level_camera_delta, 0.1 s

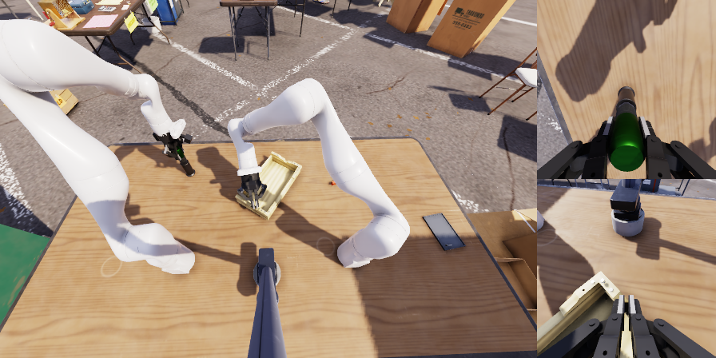R -58 733 355, 15 72 -68, -98 0 -21, 5. L -401 654 562, 0 100 0, -14 0 -99, 33. Camera 1573, 0 84 54, 100 0 0

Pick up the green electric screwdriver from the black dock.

R501504499500500500502 L500500500500500500490
